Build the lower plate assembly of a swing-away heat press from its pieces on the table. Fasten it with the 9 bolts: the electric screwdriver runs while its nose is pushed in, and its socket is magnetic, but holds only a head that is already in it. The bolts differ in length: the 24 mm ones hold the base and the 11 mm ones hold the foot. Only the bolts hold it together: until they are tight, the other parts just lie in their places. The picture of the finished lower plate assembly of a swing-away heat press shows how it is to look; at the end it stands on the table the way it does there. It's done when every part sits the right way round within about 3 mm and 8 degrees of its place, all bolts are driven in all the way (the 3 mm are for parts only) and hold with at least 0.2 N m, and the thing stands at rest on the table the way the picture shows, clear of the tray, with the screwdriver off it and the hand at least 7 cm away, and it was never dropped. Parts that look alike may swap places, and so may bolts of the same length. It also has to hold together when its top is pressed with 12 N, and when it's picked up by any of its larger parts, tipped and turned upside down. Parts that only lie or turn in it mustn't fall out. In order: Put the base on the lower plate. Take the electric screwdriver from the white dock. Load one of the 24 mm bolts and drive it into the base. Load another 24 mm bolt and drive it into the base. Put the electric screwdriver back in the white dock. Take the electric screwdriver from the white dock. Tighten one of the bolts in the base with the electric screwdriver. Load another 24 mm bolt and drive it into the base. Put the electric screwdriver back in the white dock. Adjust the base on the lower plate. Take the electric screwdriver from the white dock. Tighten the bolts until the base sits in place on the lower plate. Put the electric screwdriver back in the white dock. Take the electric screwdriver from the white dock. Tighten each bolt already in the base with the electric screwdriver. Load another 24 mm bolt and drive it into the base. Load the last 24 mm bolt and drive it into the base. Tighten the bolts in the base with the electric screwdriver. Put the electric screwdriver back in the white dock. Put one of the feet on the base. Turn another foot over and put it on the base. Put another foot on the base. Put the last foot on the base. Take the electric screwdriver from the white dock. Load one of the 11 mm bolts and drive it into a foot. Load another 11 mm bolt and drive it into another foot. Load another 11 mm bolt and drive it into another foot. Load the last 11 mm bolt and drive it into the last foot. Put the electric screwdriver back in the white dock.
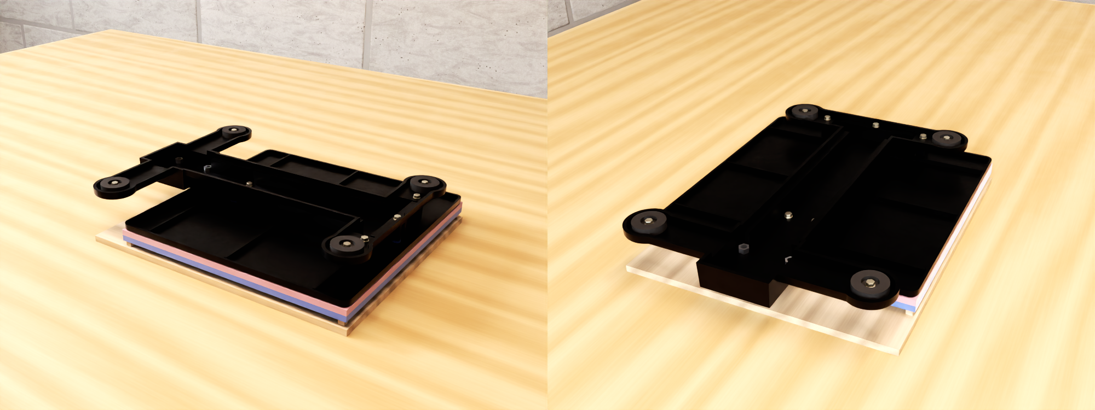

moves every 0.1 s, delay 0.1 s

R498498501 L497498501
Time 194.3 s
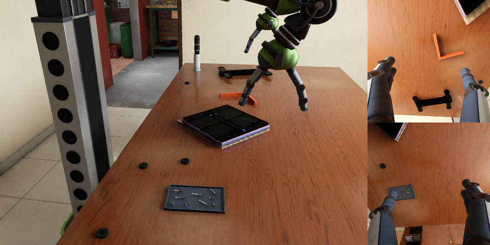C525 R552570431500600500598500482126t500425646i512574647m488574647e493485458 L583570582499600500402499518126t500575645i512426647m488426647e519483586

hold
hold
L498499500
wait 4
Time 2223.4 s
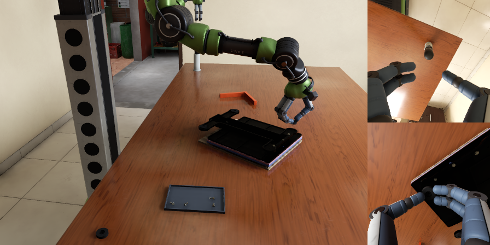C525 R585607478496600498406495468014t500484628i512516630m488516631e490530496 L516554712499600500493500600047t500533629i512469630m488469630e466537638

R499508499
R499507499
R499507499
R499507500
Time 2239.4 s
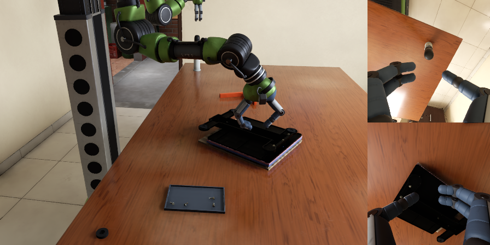C525 R545600450502600496400502507034t500474629i512525631m488525631e455541501 L516554712500600500493500600047t500533629i512469630m488469630e466537638

R441503458500521501500
R440503458500521501500
R440504458500521501500
R439504458500522501500
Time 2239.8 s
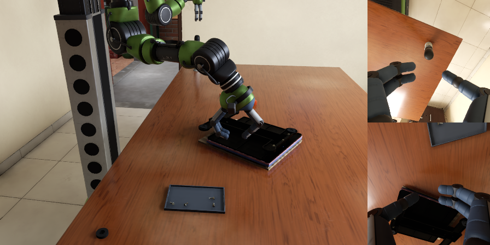C525 R527601436501600496404502529034t500474629i512525631m488525631e449541505 L516554712500600500493500600047t500533629i512469630m488469630e466537638

R439504458500522501500
R440504458500522501500
R440504458500522501500
R440504458500522501500
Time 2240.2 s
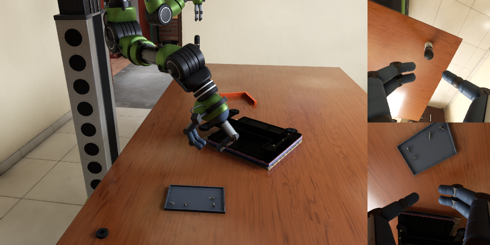C525 R509602423500600497414501551034t500474629i512525631m488525631e448541506 L516554712500600500493500600047t500533629i512469630m488469630e466537638

R440504458500522501500
R440503457500522501500
R441503457501522501500
R441503458501521501500
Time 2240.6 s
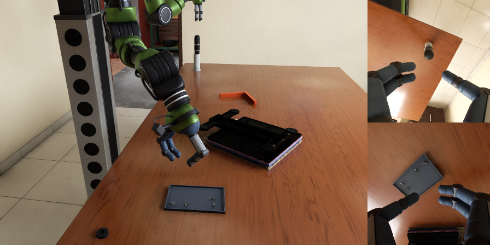C525 R491603410499600498428501570034t500474629i512525631m488525631e448541504 L516554712500600500493500600047t500533629i512469630m488469630e466537638

R440504458501521501500
R440504457501520501500
R440504457501520500500
R440504457502519500500
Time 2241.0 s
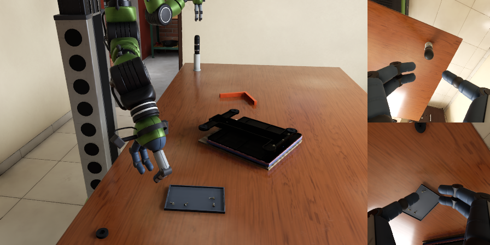C525 R473605397498600500445499584034t500474629i512525631m488525631e449541496 L516554712500600500493500600047t500533629i512469630m488469630e466537638

R442505459502518501500
R446507462502516501500
R455510468502513501500
R463514474502510501500
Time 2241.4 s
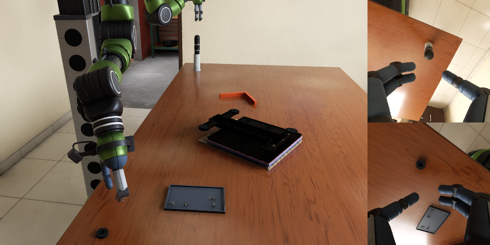C525 R456607385498600503461497592034t500474629i512525631m488525631e447539485 L516554712499600500493500600047t500533629i512469630m488469630e466537638

R475516483501507500500
R484516490
R492514495500502500500
R496510498
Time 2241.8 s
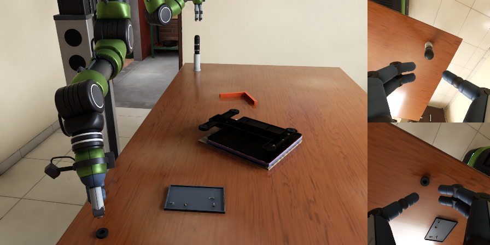C525 R450612380498600504467495594034t500474629i512525631m488525631e446537478 L516554712499600500493500600047t500533629i512469630m488469630e466537638

R498506499
hold
R499501500
hold
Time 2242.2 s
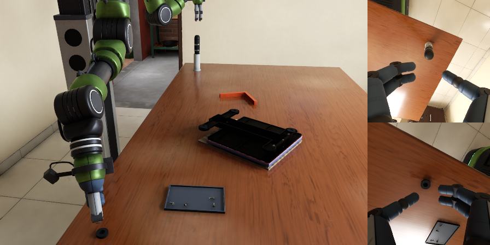C525 R449614380498600504467495594034t500474629i512525631m488525631e446537478 L516554712499600500493500600047t500533629i512469630m488469630e466537638

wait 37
R500502500
R501505500
R501511499
R502516498
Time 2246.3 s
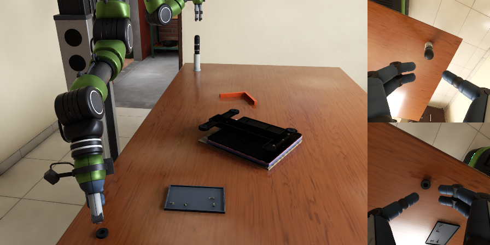C525 R450614380498600504467495594034t500474629i512525631m488525631e446536477 L516554712499600500493500600047t500533629i512469630m488469630e466537638

R502520497
R502522497
R502518497
R501514498
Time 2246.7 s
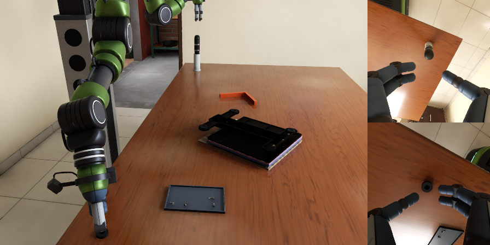C525 R451621379498600504467495594034t500474629i512525631m488525631e446535474 L516554712499600500493500600047t500533629i512469630m488469630e466537638

hold
hold
hold
hold
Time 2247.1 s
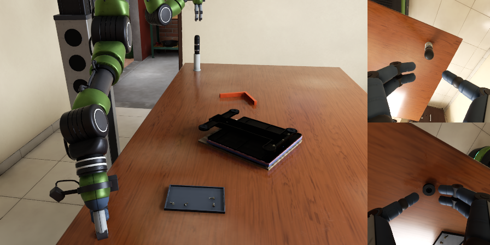C525 R451623379498600504467495594034t500474629i512525631m488525631e447535473 L516554712499600500493500600047t500533629i512469630m488469630e466537638

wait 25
R499502500
R499504500
R499506500
R499507500
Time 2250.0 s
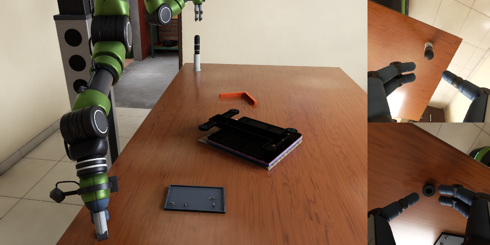C525 R451624379498600504467495594034t500474629i512525631m488525631e447534472 L516554712499600500493500600047t500533629i512469630m488469630e466537638

R499506500
R499506500
R499504500
R499503500
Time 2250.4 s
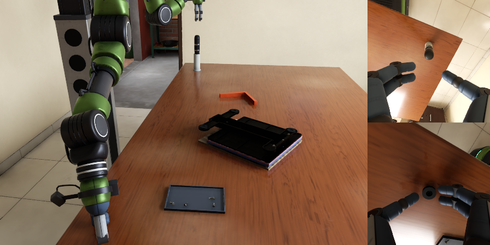C525 R451626379498600504467495594034t500474629i512525631m488525631e446534471 L516554712499600500493500600047t500533629i512469630m488469630e466537638

R499502500
R499502500
R499503500
R499499500
R499499501
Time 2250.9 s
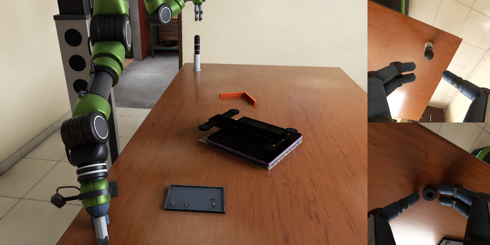C525 R451627378498600504467496594033t500475629i512525631m488525631e446534470 L516554712499600500493500600047t500533629i512469630m488469630e466537638

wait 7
Rt500499501
hold
Rt500501501i500498500m500498500
Rt500505500i500495500m500495500
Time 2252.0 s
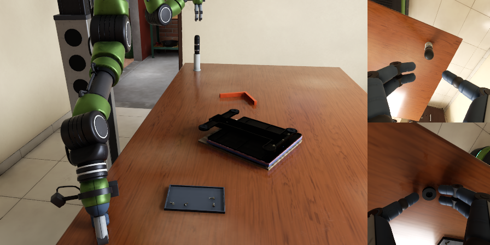C525 R451627379498600504467496594034t500474630i512525631m488525631e446534471 L516554712499600500493500600047t500533629i512469630m488469630e466537638

Rm500495500
Rt500506499i500495500m500495500
Rt500505500i500495500m500495500
R500499500t500505500i500495500m500495500
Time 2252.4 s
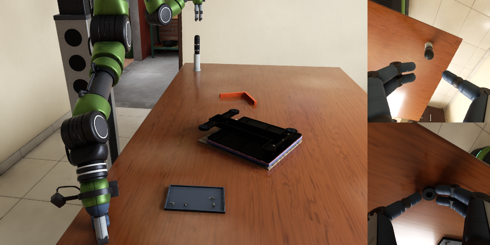C525 R451627379498600504467495594021t500480629i512519631m488519631e446534471 L516554712499600500493500600047t500533629i512469630m488469630e466537638

R500498500t500505500i500495500m500495500
Rt500501499i500500499m500499499
Rt500502498i500498498m500498498
R499498500t500504497i500497498m500496498
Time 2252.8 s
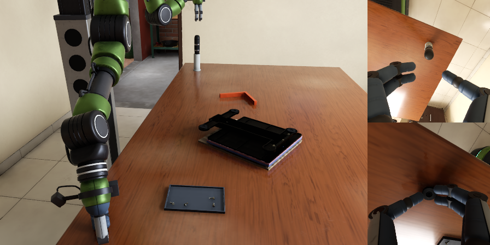C525 R451626379498600504467495594018t500482629i512517630m488517631e447534471 L516554712499600500493500600047t500533629i512469630m488469630e466537638

Rt500505497i500496498m500496498
Ri500497499
Rt500504499i500497499
hold
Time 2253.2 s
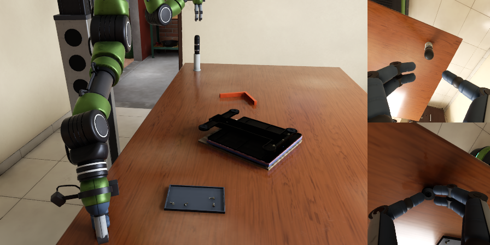C525 R451626378498600504467495594015t500484628i512516630m488516630e446534471 L516554712499600500493500600047t500533629i512469630m488469630e466537638

Rt500504498m500496498
Ri500496499
hold
hold
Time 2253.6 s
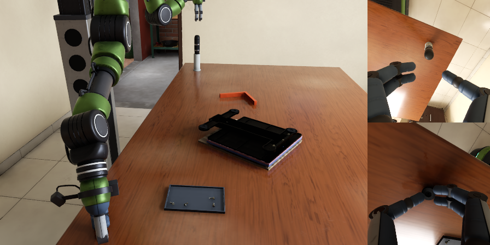C525 R451626378498600504467495594015t500484628i512516630m488516630e446534471 L516554712499600500493500600047t500533629i512469630m488469630e466537638

hold
Ri500496498
hold
hold
Rt500505498
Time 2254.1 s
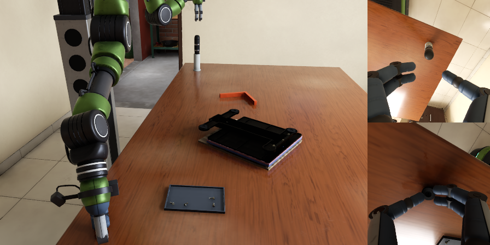C525 R451626378498600504467495594015t500484628i512516630m488516630e446534471 L516554712499600500493500600047t500533629i512469630m488469630e466537638

hold
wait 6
R499499500m500496499
R499497500
R499493500
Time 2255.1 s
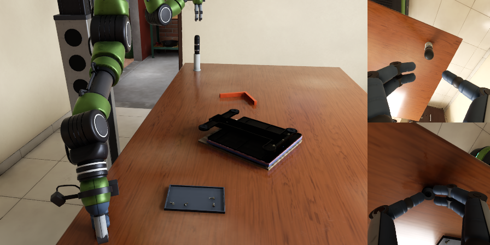C525 R451626378498600504467495594015t500484629i512516630m488516630e446534471 L516554712499600500493500600047t500533629i512469630m488469630e466537638

R499487501
R500481502
R503475504
R508473507500498500500
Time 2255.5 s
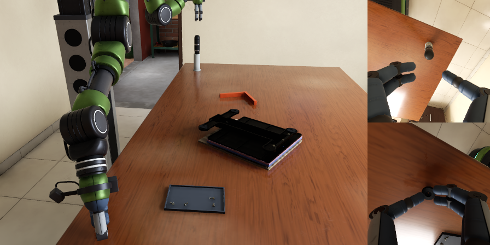C525 R451622379498600504467496594015t500484629i512516630m488516631e447535474 L516554712499600500493500600047t500533629i512469630m488469630e466537638

R517473511499495500500
R526477518499492500500
R537482525498489500500
R546487531498486500500
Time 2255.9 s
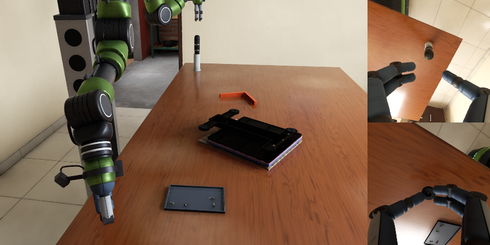C525 R456614382498600503462496592015t500484629i512516630m488516631e448538481 L516554712499600500493500600047t500533629i512469630m488469630e466537638

R552490536498483500500
R556491538498482499500
R557492539499481499500
R557492539500480499500
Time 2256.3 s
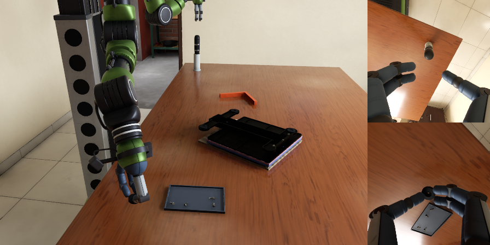C525 R473611393497600500447499585015t500484629i512516630m488516631e450540492 L516554712499600500493500600047t500533629i512469630m488469630e466537638

R557492539500480499500
R558492539500479499500
R558493540500479499500
R558493539500479500500
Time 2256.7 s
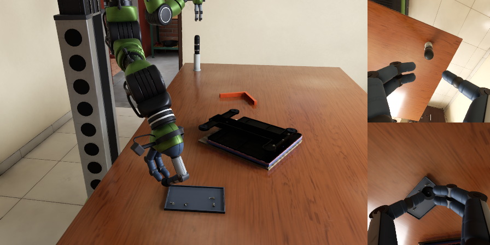C525 R491609405497600499430499571015t500484629i512516630m488516631e450541499 L516554712499600500493500600047t500533629i512469630m488469630e466537638

R558493540500478500500t500505497
R558493540501478500500
R558492540501478499500
R558492540501478499500
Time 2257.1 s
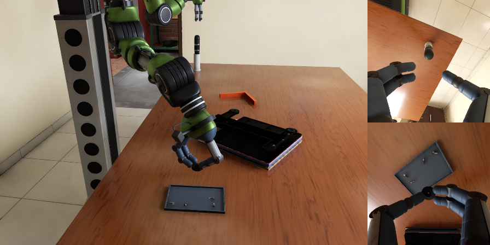C525 R509607417497600498415498553014t500484629i512516630m488516631e451541501 L516554712499600500493500600047t500533629i512469630m488469630e466537638

R559493539501478499500
R559493538501479500500
R559494538501479500500
R558493539501479500500
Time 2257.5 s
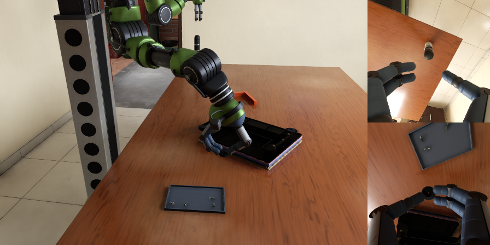C525 R527604430497600498405498532014t500484629i512516630m488516631e455541499 L516554712499600500493500600047t500533629i512469630m488469630e466537638

R558492539501479500500
R557493539502480500500
R554494536502481501500
R549498533502483501500
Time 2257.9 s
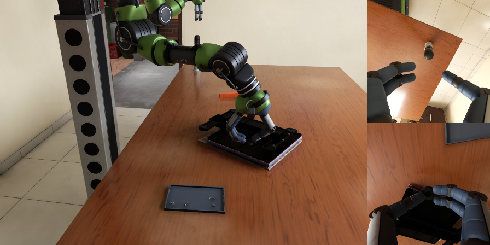C525 R545603442497600498401497510014t500484628i512516630m488516631e462539496 L516554712499600500493500600047t500533629i512469630m488469630e466537638

R541504527501486501500
R531509521501490501500
R520512513501494500500
R511513508
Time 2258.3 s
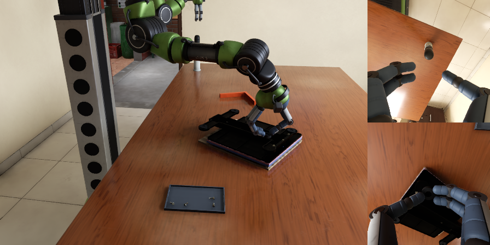C525 R558604450495600499400495495014t500484628i512516630m488516631e470537494 L516554712499600500493500600047t500533629i512469630m488469630e466537638

R504512503
R501509501
R500505500500499499500
hold
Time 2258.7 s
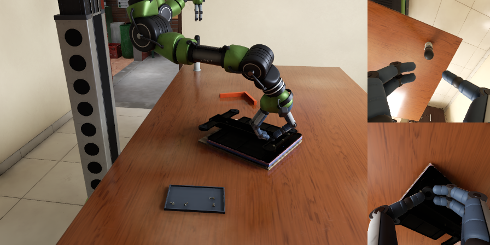C525 R560608451495600499400495494014t500484628i512516630m488516631e471537493 L516554712499600500493500600047t500533629i512469630m488469630e466537638

hold
R499500500500500500500
hold
hold
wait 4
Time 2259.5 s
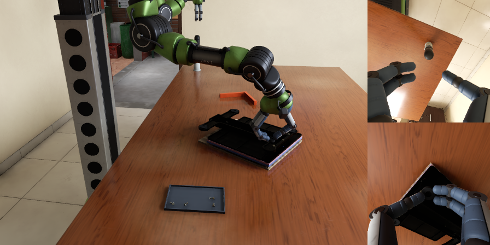C525 R560608451495600499400495493014t500484628i512516630m488516631e471537493 L516554712499600500493500600047t500533629i512469630m488469630e466537638

hold
hold
Rm500496498
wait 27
R499502499
R499504499
R499506499
R499507499i500496499
R499507499
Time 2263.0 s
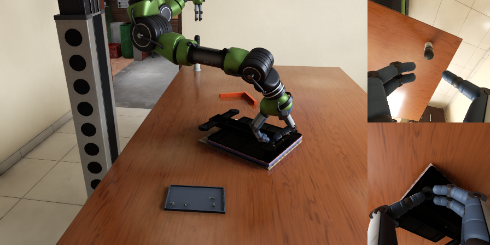C525 R560610451495600499400495493014t500484628i512516630m488516631e472537493 L516554712499600500493500600047t500533629i512469630m488469630e466537638

R499507499
R498508499i500496498
R498508499
R498507499
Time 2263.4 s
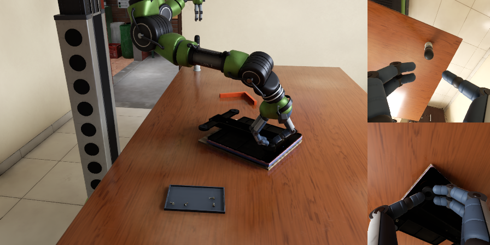C525 R560612451495600499400495493014t500484628i512516631m488516631e472537492 L516554712499600500493500600047t500533629i512469630m488469630e466537638

R499506500
R499504500
R499503500
R499503500
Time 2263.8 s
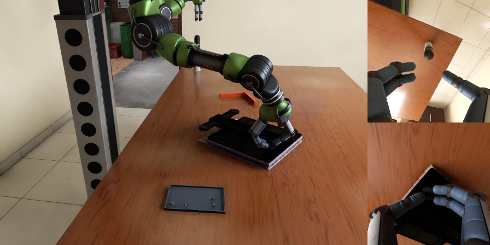C525 R560614451495600499400495493014t500484628i512516631m488516631e472537492 L516554712499600500493500600047t500533629i512469630m488469630e466537638

R499503500
hold
R499502500
R499499500
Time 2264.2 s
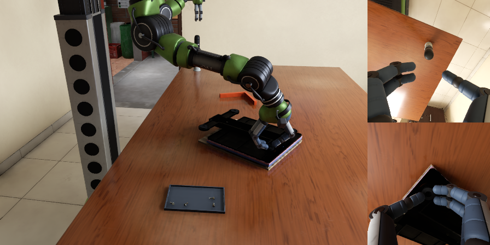C525 R560615451496600499400496493014t500484628i512516631m488516631e473536492 L516554712499600500493500600047t500533629i512469630m488469630e466537638

hold
hold
hold
Rt500504498
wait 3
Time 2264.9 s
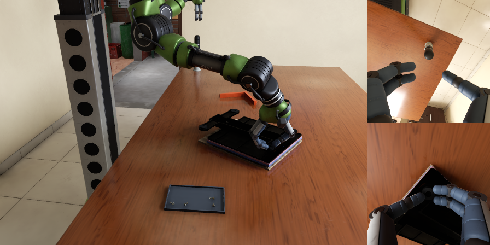C525 R560615451495600499400495493014t500484628i512516631m488516631e472537492 L516554712499600500493500600047t500533629i512469630m488469630e466537638

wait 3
Rt500503498i500497498m500497498
Rt500501499i500499499m500499499
Rt500499500i500501500m500501500
R499499499t500498500i500503500m500503500
R499498500t500497500i500504500m500504500
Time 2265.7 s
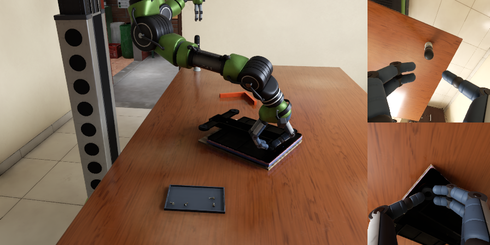C525 R560615451495600499400495493015t500484628i512516630m488516631e472537492 L516554712499600500493500600047t500533629i512469630m488469630e466537638

Ri500503500
Rt500496501i500504500m500504500
R499499500t500496501
R499498500t500495501i500504500m500504500
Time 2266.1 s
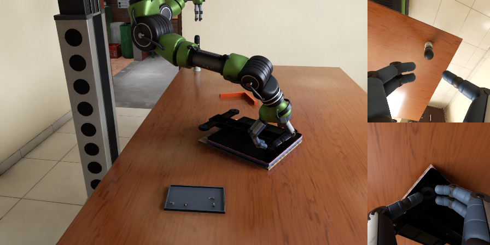C525 R560614451496600499400495493023t500480629i512521630m488520631e472537492 L516554712499600500493500600047t500533629i512469630m488469630e466537638

R499495499t500496501
R499491499t500496500i500503500m500503500
R499485499
R499480500
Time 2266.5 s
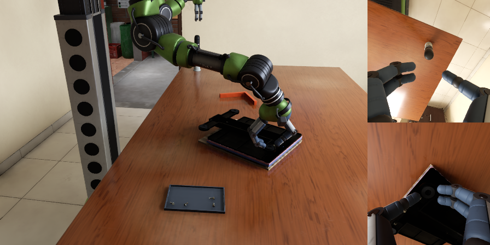C525 R560613451496600499400495493032t500475629i512524631m488524631e472537493 L516554712499600500493500600047t500533629i512469630m488469630e466537638

R499477500m500501500
R499477500
R499483499
hold
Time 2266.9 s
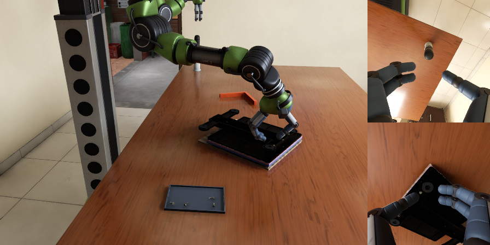C525 R560606451496600499400496493034t500474629i512525631m488525631e471537493 L516554712499600500493500600047t500533629i512469630m488469630e466537638

hold
hold
R500499500
hold
hold
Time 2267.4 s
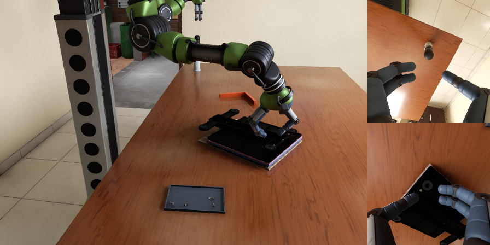C525 R560605451495600499400495493034t500474629i512525631m488525631e471537493 L516554712499600500493500600047t500533629i512469630m488469630e466537638

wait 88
Lt500502503i500497503m500497503
Lt500513511i500487511m500487511
Lt500528516i500472516m500472516
Lt500536513i500466513m500466513
Lt500526506i500472505m500472505
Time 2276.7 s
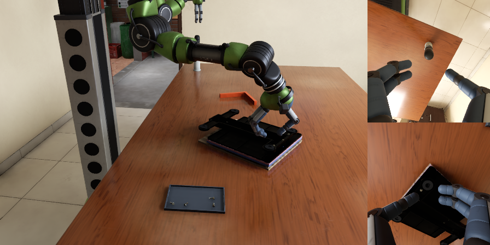C525 R560605451495600499400495493034t500474629i512525631m488525631e471537493 L516554712499600500493500600087t500553643i512448645m488448645e466537638

Lt500512501
Lt500506499i500494499m500494499
hold
Lm500499500
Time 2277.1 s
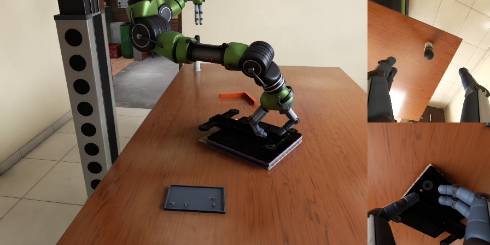C525 R560605451495600499400495493034t500474629i512525631m488525631e471537493 L516554712499600500493500600126t500573646i512427646m488427646e466537638

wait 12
Lt500499500i500501500m500502500
L499501500t500496501i500503501m500503501
L499503500t500492503i500506502m500506502
L499508500t500482505i500514504m500514504
L499512500t500471505i500523505m500522505
